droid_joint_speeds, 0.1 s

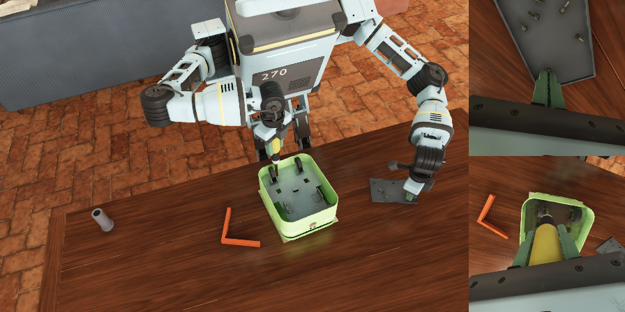R joints 125 40 -95 122 100 -87 52, 393 -141 1011, -1 0 -100, -50 87 1, 36. L joints 79 36 -67 74 64 -84 70, 563 280 775, 0 0 -100, -59 81 0, 2. Torso joints 440. Base. Camera 1095 -323 1862, -64 5 -77, 23 97 -13

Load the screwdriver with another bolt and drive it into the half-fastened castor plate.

[-0.01, 0.01, 0.01, 0.04, -0.01, 0.00, 0.03, 0.77, 0.00, 0.00, 0.00, 0.00, 0.00, 0.00, 0.00, 1.00, 0.000, 0.000, 0.000, 0.00]
